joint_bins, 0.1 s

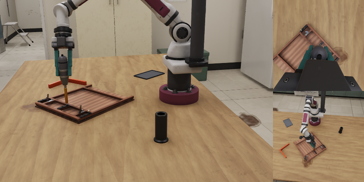R joints 5 39 83 5 71 -119, 476 50 918, 5 35 -93, 99 -13 0, 35. Camera 360 1285 1254, -13 -94 -33, -99 14 -2

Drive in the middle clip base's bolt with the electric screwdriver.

128 128 128 128 128 127 2
